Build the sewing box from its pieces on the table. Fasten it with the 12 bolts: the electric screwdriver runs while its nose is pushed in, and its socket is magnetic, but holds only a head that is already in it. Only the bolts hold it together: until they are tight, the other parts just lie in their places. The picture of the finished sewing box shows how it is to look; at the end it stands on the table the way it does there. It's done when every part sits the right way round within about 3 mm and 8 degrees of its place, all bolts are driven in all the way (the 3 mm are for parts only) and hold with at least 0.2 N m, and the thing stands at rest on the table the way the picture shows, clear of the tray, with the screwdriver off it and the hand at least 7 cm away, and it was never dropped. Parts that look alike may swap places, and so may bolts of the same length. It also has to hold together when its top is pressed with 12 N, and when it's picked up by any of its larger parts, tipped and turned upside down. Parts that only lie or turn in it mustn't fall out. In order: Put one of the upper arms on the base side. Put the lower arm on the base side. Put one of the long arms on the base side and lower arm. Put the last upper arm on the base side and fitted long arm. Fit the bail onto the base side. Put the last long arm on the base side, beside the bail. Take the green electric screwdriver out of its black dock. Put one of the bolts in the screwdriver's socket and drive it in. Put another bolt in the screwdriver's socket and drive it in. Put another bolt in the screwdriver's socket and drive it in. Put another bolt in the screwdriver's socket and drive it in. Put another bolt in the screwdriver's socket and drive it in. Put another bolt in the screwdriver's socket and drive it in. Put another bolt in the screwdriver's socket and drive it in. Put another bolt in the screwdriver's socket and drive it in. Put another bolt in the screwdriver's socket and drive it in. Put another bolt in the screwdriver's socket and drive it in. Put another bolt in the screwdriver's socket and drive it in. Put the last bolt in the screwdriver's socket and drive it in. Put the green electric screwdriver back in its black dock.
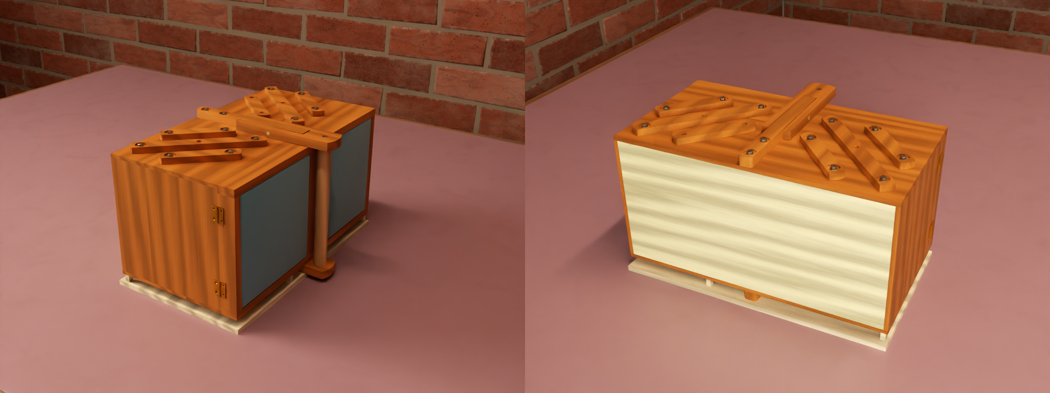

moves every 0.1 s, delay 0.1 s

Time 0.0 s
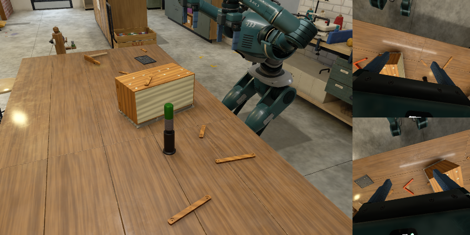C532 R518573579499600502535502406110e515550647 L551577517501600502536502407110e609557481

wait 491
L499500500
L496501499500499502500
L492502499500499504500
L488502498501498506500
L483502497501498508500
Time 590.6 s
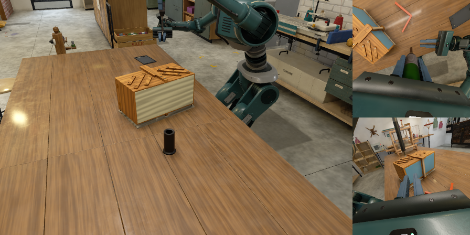C532 R480595598503513401400501497011e538599699 L483554584497600499524502597031e518520524

R495509513504502488500 L511505472
R493513514508503479500 L512506471
R490515517510506473500 L512507470
R490514517511508470500 L512508470
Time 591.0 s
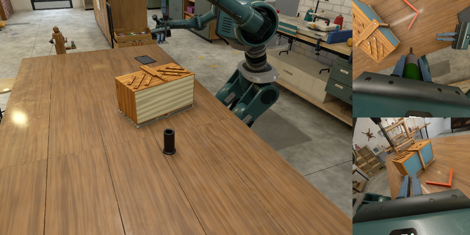C532 R477600605504521402403524502007e539596703 L488556572497600499524502597031e520520510

R490514516512509469500 L512508470
R490514516512510469500 L511507470
R491513515512512469500 L511507471
R492513514513514470500 L512507472
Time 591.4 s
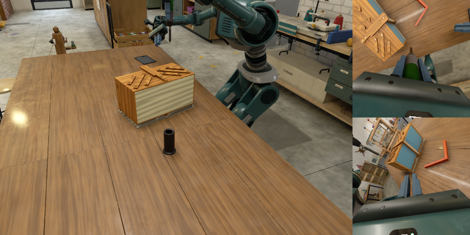C532 R472608614503538408430567525007e536587705 L493561557497600499524501597031e525524492

R493513514513515470500 L513507471
R493512515512516471500 L512507470
R493511514512518472500 L512507470e518507473
R493511514512519472500 L512507470
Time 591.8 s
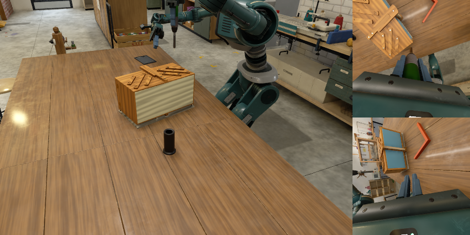C532 R469613620502552415467581548007e535583706 L498564546497600499524501597031e530527483

R494512514512520473500 L513507471
R494512513512521474500 L512507472
R494511513512523475500 L510507476
R494510513512523476500 L508508480
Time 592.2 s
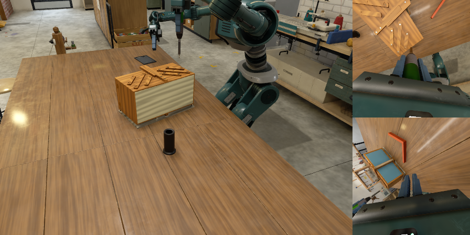C532 R467620627501568426524571566007e531579705 L504568532497600499524501597031e540533470

R493511514512524478500 L506510486
R494511513512525479500 L504512491
R494510513512527479500 L502511496
R493510513512528480500e492492497 L501507499
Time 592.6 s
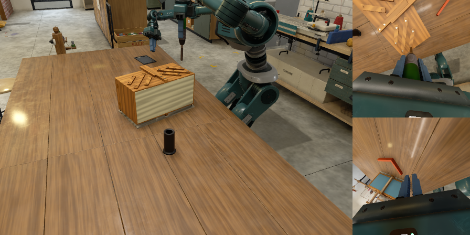C532 R465624633499578438563549561007e529577704 L506572528497600499524502597031e543536467

R492510514512528482500 L500503500e501499499
R492510515512529483500 L500501500
R493510515511530485500
R493511515511530486500
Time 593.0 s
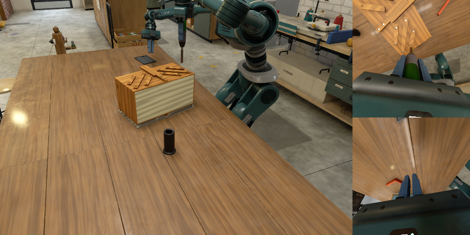C532 R462628639499588453593518532007e526574702 L506574528497600499524502597031e544536466

R493510515512530487500
R493511515512531488500
R493511515512532490500
R493511517512533491500
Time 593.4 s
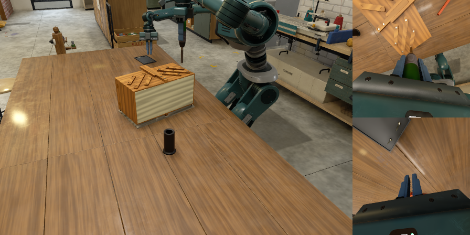C532 R460633645498596470599498487007e523573700 L506574528497600499524502597031e544536466

R492511517511533493500
R491513517511533494500
R492511515510528496500
R495507510507517498500
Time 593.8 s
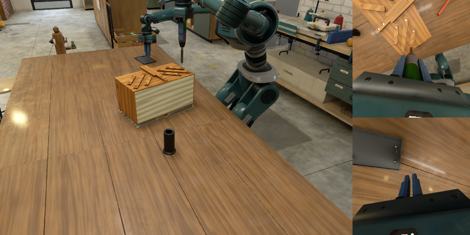C532 R456638652498599488581494441007e520573697 L506574528497600499524502597031e544536466

R497504507504509499500
R497503505502507500500
R497503504502507500500
R497503504502506500500
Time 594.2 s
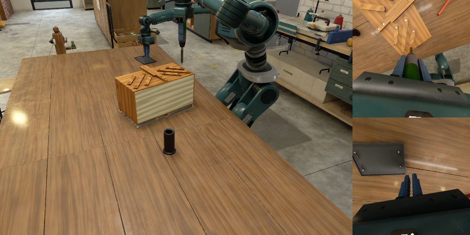C532 R455640655498600494570497429007e518574696 L506574528497600499524502597031e544536466

R497503504502506500500
R496502502503505500500e500519495
R497503504503506500500e504538491
R498505508503509499500e506544487
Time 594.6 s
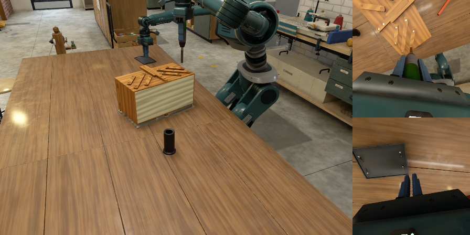C532 R453641656498600498564500423007e518577695 L506574528497600499524502597031e544537466

R496506511503510500500e505540483
R495513511502507500500e503531484
R494518511
R496517508
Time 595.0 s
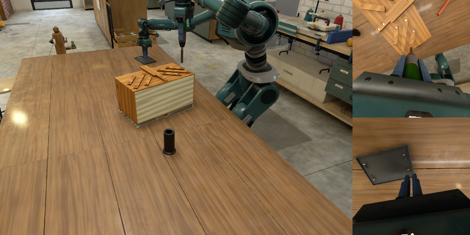C532 R451646661499600501554502416007e520595688 L506574528497600499524502597031e544536466

R498513503
R500507500
hold
R500500500
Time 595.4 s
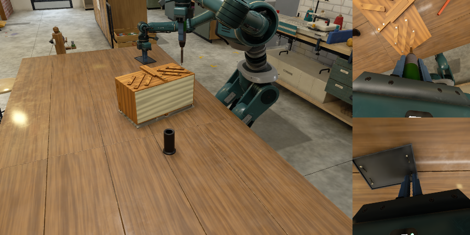C532 R450650662498600501555502416007e520596687 L506574528497600499524502597031e544536466

hold
hold
hold
hold
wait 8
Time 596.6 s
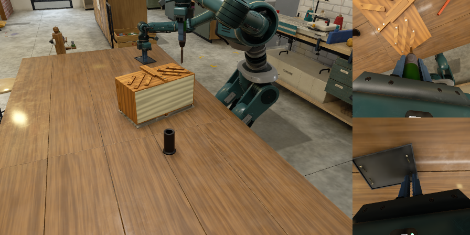C532 R450650662498600501555502416007e520596687 L506574528497600499524502597031e544536466

hold
hold
L500501500
L500503500
L500504499
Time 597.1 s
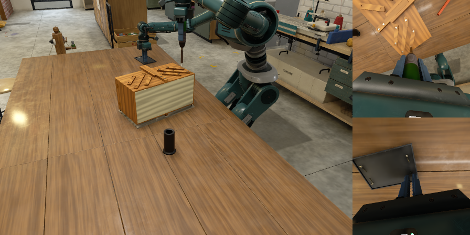C532 R450650662498600501555502416007e520596687 L506575528497600499524502597031e544537466

L500504499
L500504499
L500504500
L500504500
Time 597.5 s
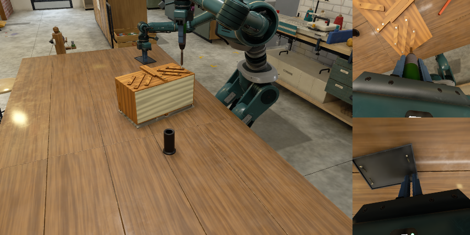C532 R450650662498600501555502416007e520596687 L506577527497600499524502597031e544538465

L501504500
L501504500
L500504500
L500504500
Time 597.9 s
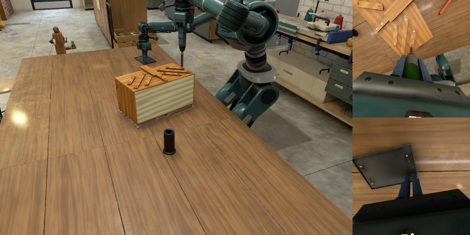C532 R450650662498600501555502416007e520596687 L506579527497600499524502597031e544539465

L500504500
L500499500
hold
hold
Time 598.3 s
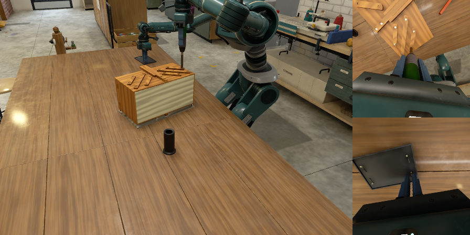C532 R450650662498600501555502416007e520596687 L506579527497600499524502597031e544539465

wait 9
L500500500
L500502500
L500505500
L500507500
hold
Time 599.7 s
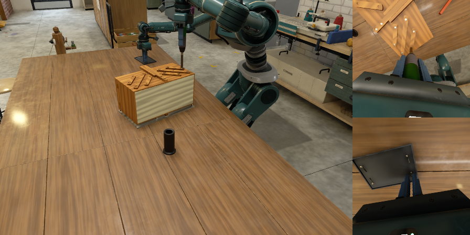C532 R451650662498600501555502416007e520596687 L506580528497600499524502597031e544539465

hold
L500505499
hold
hold
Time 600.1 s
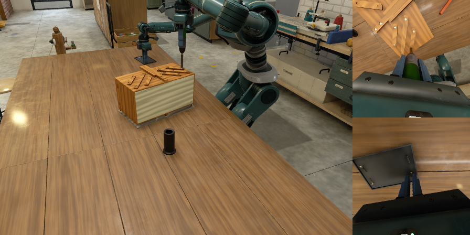C532 R451650662498600501555502416007e520596687 L506580527497600499524502597031e544539465

L500504500
hold
Le495514499
L500505500
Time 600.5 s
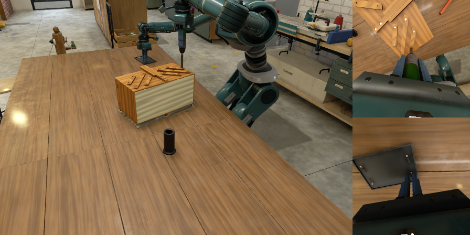C532 R451650662498600501555502416007e520596687 L506580527497600499524502597031e544540465

L500506499
hold
L500505500
L500506500
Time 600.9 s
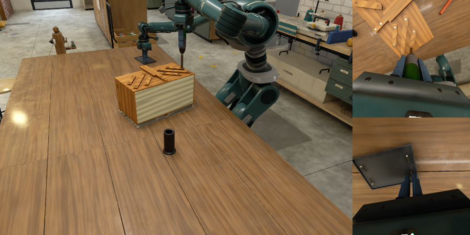C532 R451650662498600501555502416007e520596687 L506581527497600499524502597031e543543465

hold
hold
hold
hold
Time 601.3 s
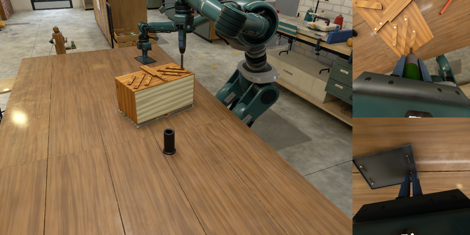C532 R451650662498600501555502416007e520596687 L506581528497600499524502597031e543543465

hold
L500506499
hold
hold
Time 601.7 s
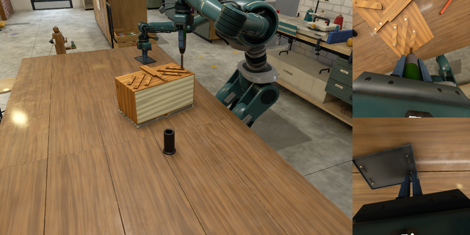C532 R451650662498600501555502416007e520596687 L506581527497600499524502597031e543543465

L500506500
hold
hold
hold
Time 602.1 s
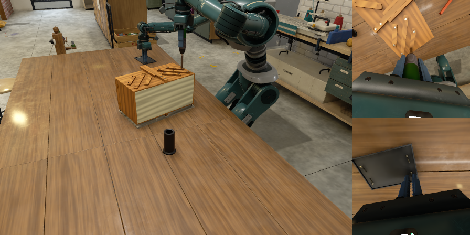C532 R451650662498600501555502416007e520596687 L506581528497600499524502597031e543543465

hold
L500506500
hold
hold
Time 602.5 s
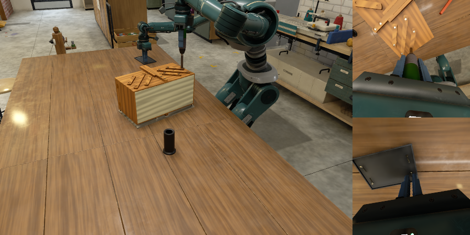C532 R451650662498600501555502416007e520596687 L506581528497600499524502597031e543543465

hold
L500506499
hold
hold
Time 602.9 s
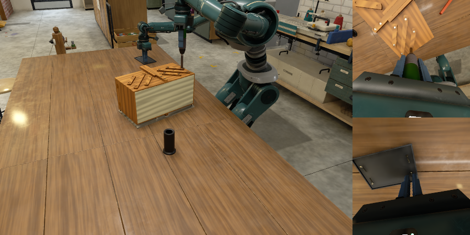C532 R451650662498600501555502416007e520596687 L506581528497600499524502597031e543543465

hold
L500506500
hold
hold
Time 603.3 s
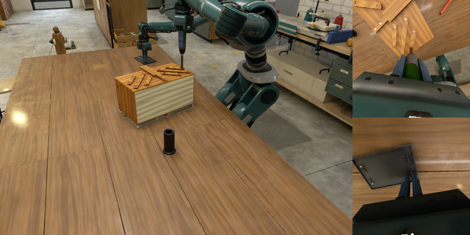C532 R451650662498600501555502416007e520596687 L506581527497600499524502597031e543543465

hold
hold
hold
L500506500
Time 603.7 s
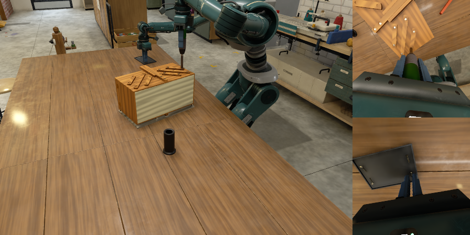C532 R451650662498600501555502416007e520596687 L506582528497600499524502597031e543543465

hold
hold
hold
L500506499
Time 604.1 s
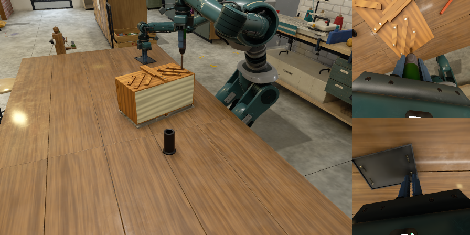C532 R451650662498600501555502416007e520596687 L506582528497600499524502597031e543543465

hold
hold
hold
hold
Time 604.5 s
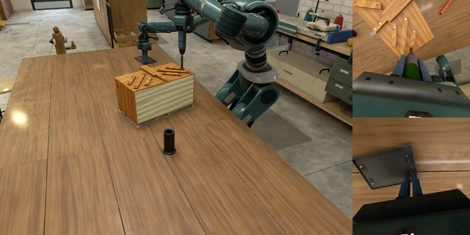C532 R451650662498600501555502416007e520596687 L506582527497600499524502597031e543543465

hold
L500506500
hold
hold
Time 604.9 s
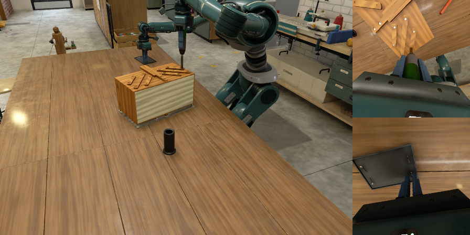C532 R451650662498600501555502416007e520596687 L506582527497600499524502597031e543543465

R499502500500501500500
R499503500500502500500
R499504499500502500500
R499505499
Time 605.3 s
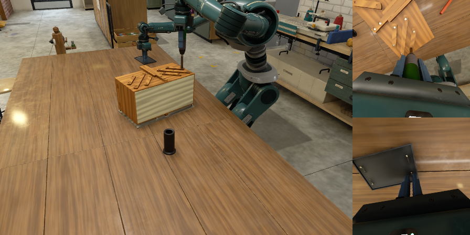C532 R450650662498600501553502415007e520596687 L506582527497600499524502597031e543543465

R500505500500501500500
R500505500
R499505500
R499505499
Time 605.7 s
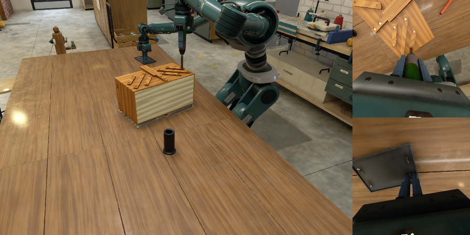C532 R450652662498600501552502415007e520597687 L506582528497600499524502597031e543543465

R500500500
hold
hold
hold
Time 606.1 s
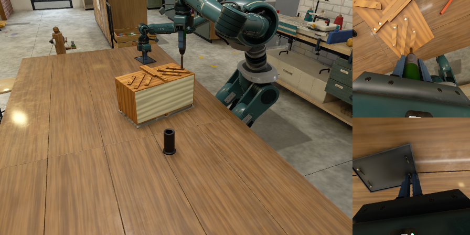C532 R450652662498600501552502415007e520597687 L506582528497600499524502597031e543543465

hold
hold
R499501500500500500493
hold
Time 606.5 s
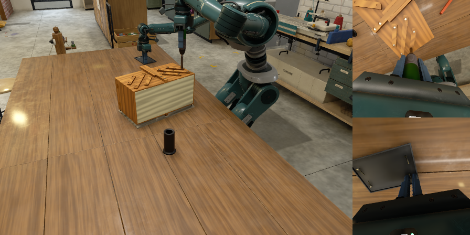C532 R450652662498600501552502415007e520597687 L506582528497600499524502597031e543543465

hold
hold
R500500499
hold
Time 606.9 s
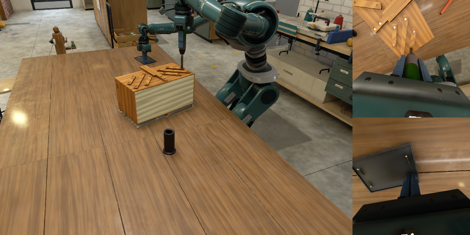C532 R450652662498600501552502415002e520597687 L506582528497600499524502597031e543543465

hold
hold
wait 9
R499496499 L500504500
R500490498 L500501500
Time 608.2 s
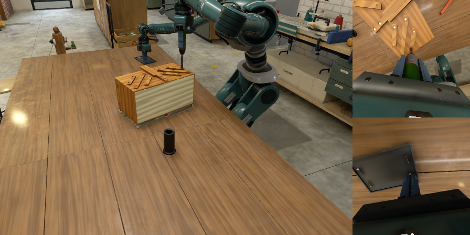C532 R450652662498600501552502415002e520597687 L506582528497600499524502597031e543543465

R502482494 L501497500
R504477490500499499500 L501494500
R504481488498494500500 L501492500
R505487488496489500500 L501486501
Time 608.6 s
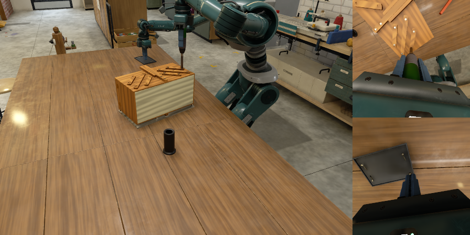C532 R451644659498600501554502416003e520595687 L506580527497600499524502597031e543543465

R509489484493481500500 L499483503
R511486479491473502500 L497482505
R511486477489469503500e506502504 L494483512
R511486477488468504500 L491486521
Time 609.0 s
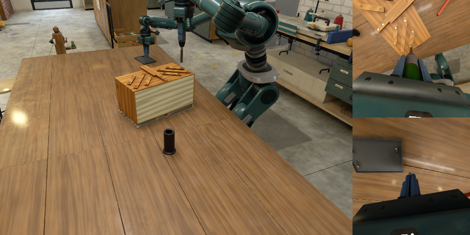C532 R455638651498599489578495438002e521594689 L505573529497600499524502597031e541540467

R510487478488467506500 L488489527
R509488479489467508500 L488491529
R509488480489468509500 L488492530
R508488481488469510500 L487492530
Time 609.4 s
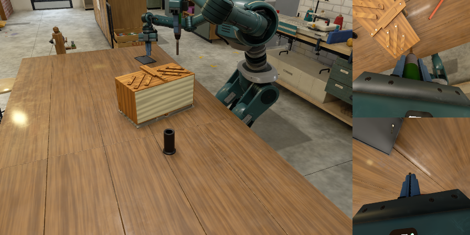C532 R460632641498595469599499489002e524595692 L500568543498600499524502597031e531534478

R507489482488469511500 L488491530
R507489483488469513500 L489491530
R507488483488470515500 L489491530e489486527
R507488483488471516500 L488492530e494480528
